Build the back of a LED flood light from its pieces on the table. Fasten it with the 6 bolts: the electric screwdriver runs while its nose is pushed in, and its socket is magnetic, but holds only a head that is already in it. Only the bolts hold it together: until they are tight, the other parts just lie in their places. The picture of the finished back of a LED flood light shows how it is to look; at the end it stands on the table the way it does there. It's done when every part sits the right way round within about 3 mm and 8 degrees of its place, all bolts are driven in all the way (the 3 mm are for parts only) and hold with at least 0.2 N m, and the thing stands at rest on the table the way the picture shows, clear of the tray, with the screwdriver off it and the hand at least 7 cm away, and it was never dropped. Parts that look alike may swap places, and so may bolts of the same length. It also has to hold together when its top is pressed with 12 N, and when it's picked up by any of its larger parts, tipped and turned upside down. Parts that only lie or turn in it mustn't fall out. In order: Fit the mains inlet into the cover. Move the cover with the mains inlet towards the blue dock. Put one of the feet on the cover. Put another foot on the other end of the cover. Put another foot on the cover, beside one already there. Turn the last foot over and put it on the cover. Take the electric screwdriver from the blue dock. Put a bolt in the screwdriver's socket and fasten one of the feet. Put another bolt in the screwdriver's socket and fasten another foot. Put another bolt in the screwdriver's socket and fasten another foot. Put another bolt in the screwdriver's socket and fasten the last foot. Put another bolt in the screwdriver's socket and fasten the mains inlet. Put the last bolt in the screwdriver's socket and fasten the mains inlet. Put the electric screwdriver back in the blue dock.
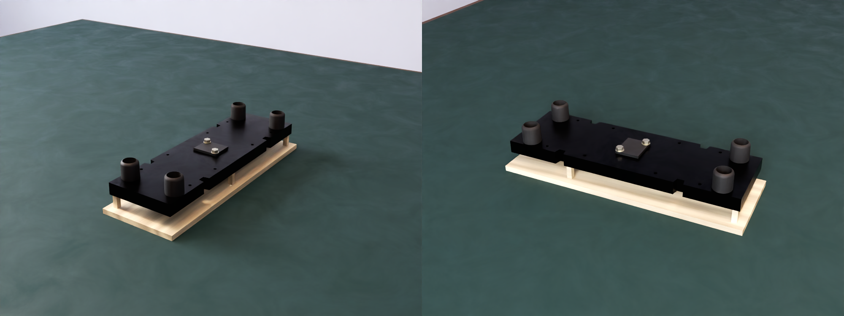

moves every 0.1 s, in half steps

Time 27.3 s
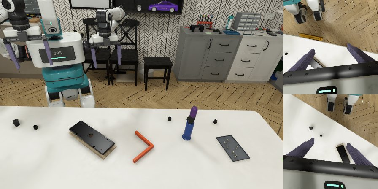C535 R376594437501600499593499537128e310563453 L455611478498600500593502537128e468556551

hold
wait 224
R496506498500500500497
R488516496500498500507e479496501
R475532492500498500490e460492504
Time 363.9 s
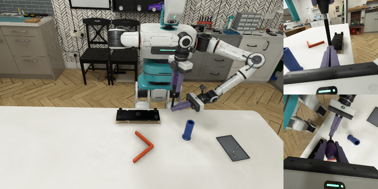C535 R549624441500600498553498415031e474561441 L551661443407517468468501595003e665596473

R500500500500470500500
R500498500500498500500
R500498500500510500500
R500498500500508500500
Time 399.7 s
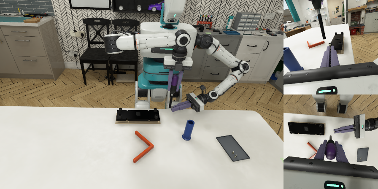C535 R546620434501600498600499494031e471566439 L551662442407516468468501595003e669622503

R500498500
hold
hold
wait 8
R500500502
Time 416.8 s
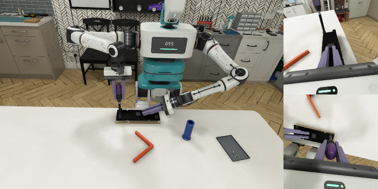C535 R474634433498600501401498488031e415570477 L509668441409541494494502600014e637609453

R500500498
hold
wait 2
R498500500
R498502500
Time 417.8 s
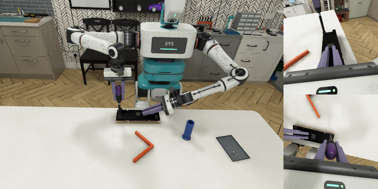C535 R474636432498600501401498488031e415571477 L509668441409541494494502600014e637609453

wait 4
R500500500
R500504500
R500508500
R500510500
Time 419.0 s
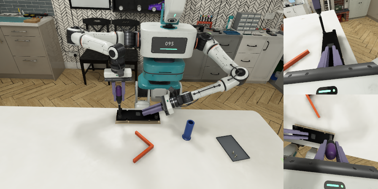C535 R474637432498600500401498488031e415571477 L509668441409541494494503600014e637609453

hold
R500508500
hold
R500510500
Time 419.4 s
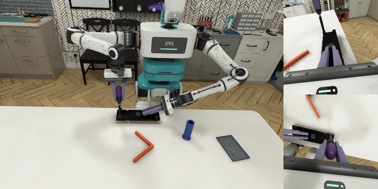C535 R474637432498600500401498488031e415571477 L509668441409541494494503600014e637609453

hold
hold
hold
hold
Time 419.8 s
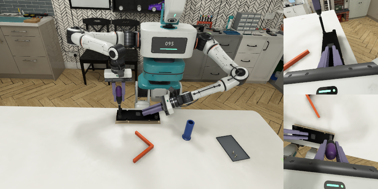C535 R474637432498600500401498488031e415571477 L509668441409541494494502600014e637609453

R498508500
hold
R500508500
R500508500
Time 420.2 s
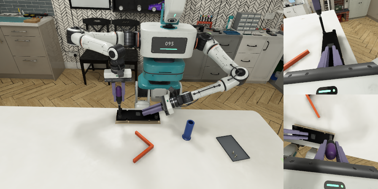C535 R474637432498600500401498488031e415571477 L509668441409541494494502600014e637609453

hold
hold
R500508500
hold
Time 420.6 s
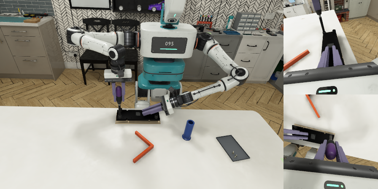C535 R474637432498600500401498488031e415571477 L509668441409541494494502600014e637609453

R500508500
hold
hold
R500508500
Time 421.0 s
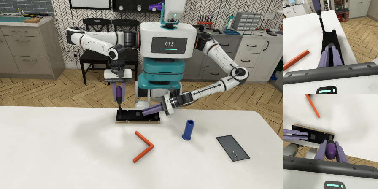C535 R474638432498600500401498488031e415571477 L509668441409541494494502600014e637609453

hold
R498508500
hold
R500508500
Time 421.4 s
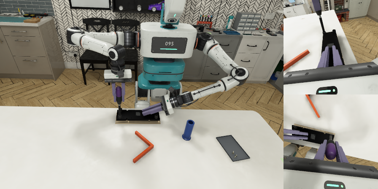C535 R474638432498600500401498488031e415571477 L509668441409541494494502600014e637609453

R500508500
R500508500
hold
R500508500
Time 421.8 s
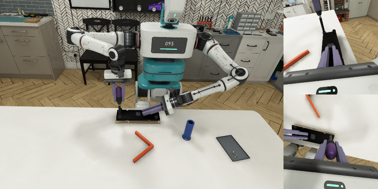C535 R474638432498600500401498488031e415571477 L509668441409541494494502600014e637609453

hold
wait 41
R500504500
R500492500
R500480502
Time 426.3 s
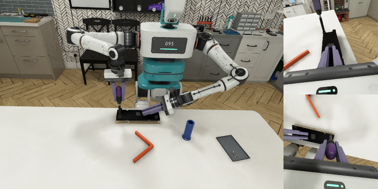C535 R474637432498600501401498488031e415571477 L509668441409541494494502600014e637609453

R500468500
R500454500
R500450500
R500454500 L502500500
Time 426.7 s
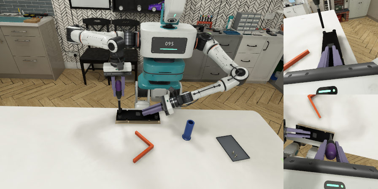C535 R474628433498600500401498488031e415569477 L509668441409541494494502600014e637609453

R502464498 L502488500
R502478498 L506468500500500498500
R500490500 L514446498502500496500
L534446493506498492500
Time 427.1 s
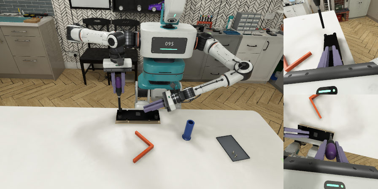C535 R474624433498600501401498488031e416567477 L511660440410543494494501600014e637599450

L566472490513494484500
L592496491515492478500
L600502491517490477500
L602504491517490475500
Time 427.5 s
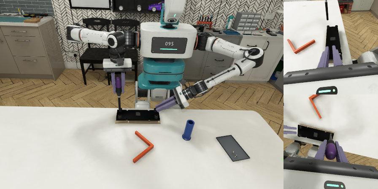C535 R474624432498600501401498488031e416567477 L528658438417556493487493599014e646582454

L602508489517490475500
L602510487517488475503
L605510485517488475500
L603508481515488474500
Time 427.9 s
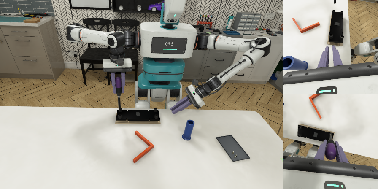C535 R474624432498600501401498488031e416567477 L550659436429571494476484596014e655572462

L601508475515486472500
L599508469515484472495e515472525
L597510463513484472500e519494523
L597512457513484472500e515510517
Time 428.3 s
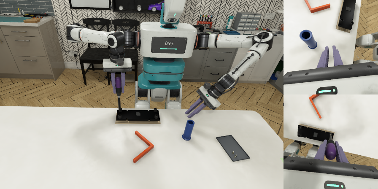C535 R474624432498600501401498488031e415567477 L574660428447585495460481589012e660567469

L594510449511482470500
L588506441511482470500
L582506435509482472500e487502482
L578510431509482474500
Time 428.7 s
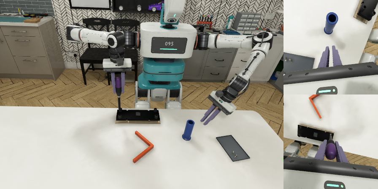C535 R474624432498600501401498488031e416567477 L590661417464593495446483582012e659567468

L576512428507482474500
L573510424505482472500
L573510422505482472500
L573512422503480474503e459520459
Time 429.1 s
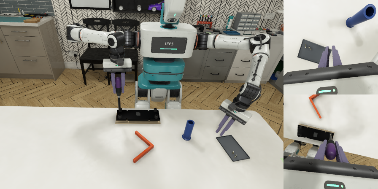C535 R474624432498600501401498488031e416567477 L606663401483598497433490573012e652567460

L573510420503480474500
L566514426501482476500
L552524440499488480497
L535534461498492486500e469540475
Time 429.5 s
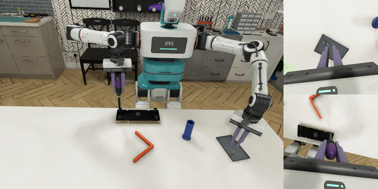C535 R474624432498600501401498488031e416567477 L621667385501600498422502563015e642573452

Re500498502 L517534483498496492500
L504526496
L500512500498500500505
L500506500500500500500
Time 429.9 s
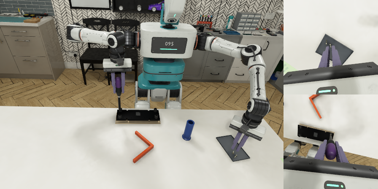C535 R474624433498600501401498488031e416567477 L622672383503600497422504562010e640578450

hold
hold
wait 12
L500502502
L502506502
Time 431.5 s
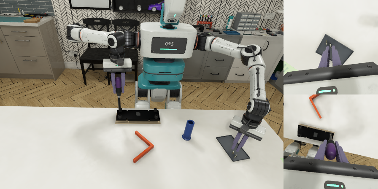C535 R474624432498600501401498488031e416567477 L622672383503600497422504562010e639578450

L502510502
L500512504
L500512502
L502510502
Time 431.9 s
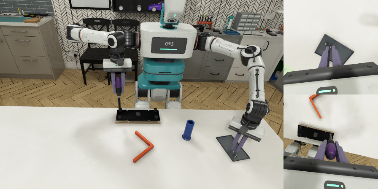C535 R474624432498600501401498488031e416567477 L622674384503600497422504562010e640579450

L502510500
L502510502
L500510500
L500508500
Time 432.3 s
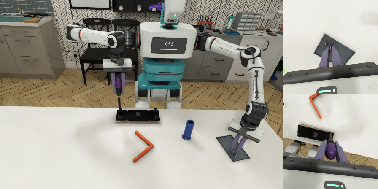C535 R474624432498600501401498488031e416567477 L623677384503600497422504562010e640580450

L500508500
L502510502
hold
L500502500
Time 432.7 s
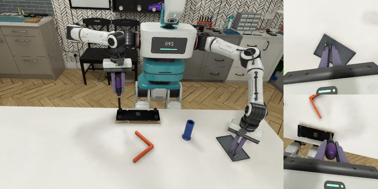C535 R474624433498600501401498488031e416567477 L623678384503600497422504562010e639581450

hold
hold
hold
L500502500500500500490
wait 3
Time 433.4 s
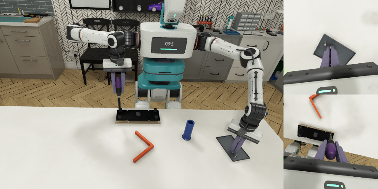C535 R474624433498600501401498488031e416567477 L622678384503600497422504562003e639581450

hold
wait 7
R504498500500496500500 L502496500
R512496500500486500500 L502484500
R526494501500470500500 L498462500
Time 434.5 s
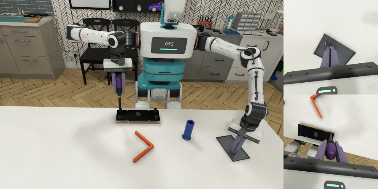C535 R475624432498600501401498486031e416567476 L623678384503600497422504562003e640580450

R542492503500448500500 L492438502500500502500
R556490504500432500500 L480432511498504510500
R568490504500420500500e535480457 L455452535493510524500
R576488505500412498500 L432474554489516536500
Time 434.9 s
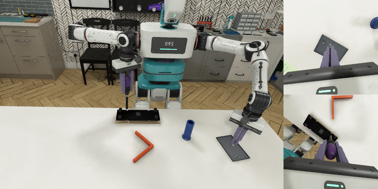C535 R484622433498600500416498446031e422564468 L619665386498600495423502564003e647573455

R578486505500410498500 L418490561485520542500
R576486503500410500500 L412498563483520543500
R574488502500410500500e556486454 L410500565483520543500
R574488502500410498500 L410498567480518545500
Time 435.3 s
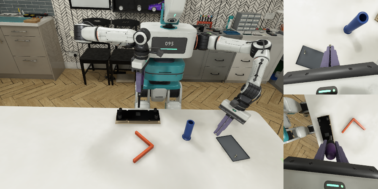C535 R503619433498600499477498403031e434561458 L600664401464592485436488576003e662577468

R576486504500410498500 L414496569476518545500e548536564
R576486505500410500500e563494460 L416494569475518543500
R574486504500410500500 L416492569475516543500
R574488502500410498500 L416492567475514543500
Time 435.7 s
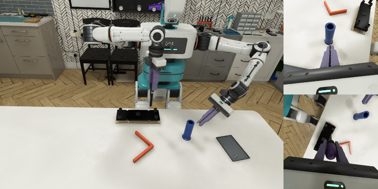C535 R519616433499600498543499410031e447560449 L581662416435572477452485586003e670584481

R574492504500412498500 L418496567473514541500
R570490502500416500500e567498474 L424492562473512537500
R560488502500428500500 L436494554475508533500
R550488502500438498500 L446496546479506529500
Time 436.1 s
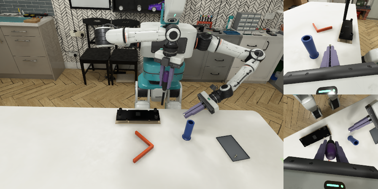C535 R534615433500600499585500447031e462560443 L567661429418550472463489592003e673598490

R544492501500442498500 L451496544481504525500
R540506501498450500500 L451494544479504525500
R536518501498458500500 L451496544479504525500
R522526501500472500500 L461498535481504521500
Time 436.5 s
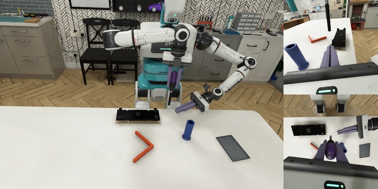C535 R544615433501600498599499485031e470562440 L556661438409528469467497594003e671614498

R508528502500488498500 L471500523488502514500
R502520500 L484500513494500508500
R500508502500500500500
R500500500
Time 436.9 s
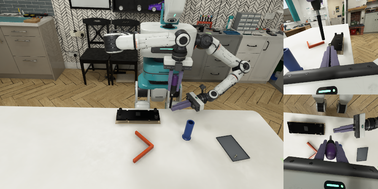C535 R546620433501600498600499494031e471565439 L551661443407517468468501595003e669621503

hold
hold
hold
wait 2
L500500500498500500500
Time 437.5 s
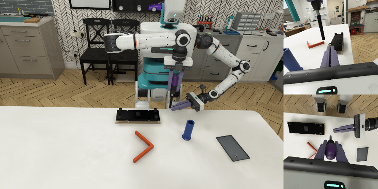C535 R546620433501600498600499494031e471565439 L551661443407517469468501595003e669621503

hold
hold
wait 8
R504500506
R509502516
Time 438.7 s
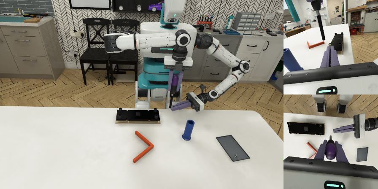C535 R546620434501600498600499494031e471565439 L551661443407517468468502595003e669621503

R515504527
R519504533
R517506529
R513506520
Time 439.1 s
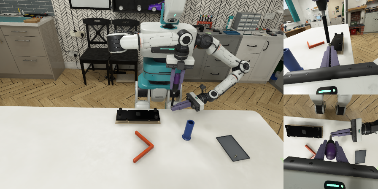C535 R550622440501600498600499494031e474565439 L551661443407517468468502595003e669621503

R506506510502500500500
R502504504
R500502500
R500502500
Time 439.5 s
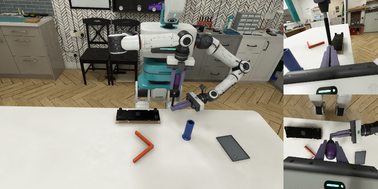C535 R550623441501600499600499494031e475565439 L551661443407517468468502595003e669621503

R500504500
R498508500
R500506500500522500500e498492502
R500504500500554500500
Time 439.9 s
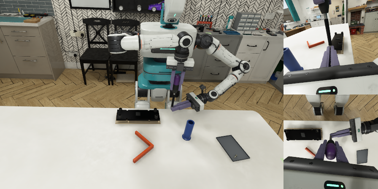C535 R550624441501600499598498482031e475565439 L551661443407517468468502595003e669621503

R500502500500576500500
R500502498500586500500
R500502498500590502500
R502502500500590502500
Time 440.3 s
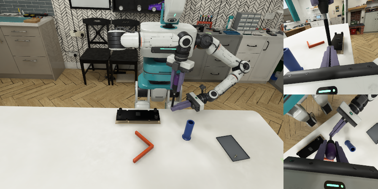C535 R550624441500600498567499426031e475562440 L551661443407517468468502595002e669621503

R502502500500590500500e502478508
R500502500500588500500
R500502500500562500500
R500502500500528500500
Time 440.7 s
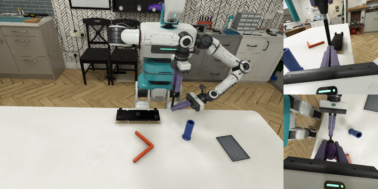C535 R549624441499600498521499402031e475558441 L551661443407517468468502595003e669621503

hold
hold
hold
R500502502500496498500
R500502502500488498500
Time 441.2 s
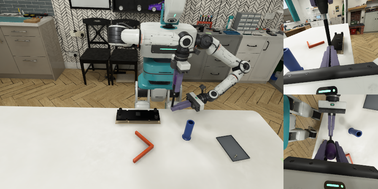C535 R549624441499600498520498402031e475557441 L551661443407517468468502595003e669621503

R502502502500480500500
R502504502500474500500
R502504502500470500500
R500504502502468500500
